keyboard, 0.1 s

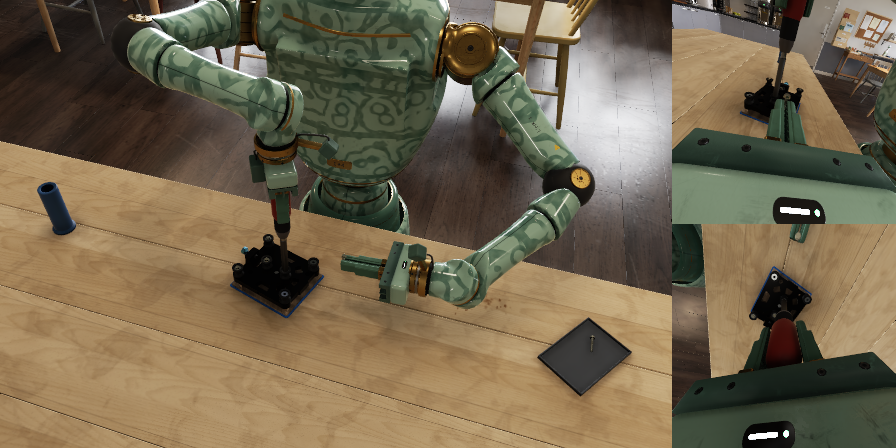R -84 702 742, 0 100 0, 22 0 -98, 34. L 37 818 716, -95 9 30, 30 0 95, 3. Base. Camera 917, 1 71 71, 100 -2 0

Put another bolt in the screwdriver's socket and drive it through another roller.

R> r4 x34 L> x2
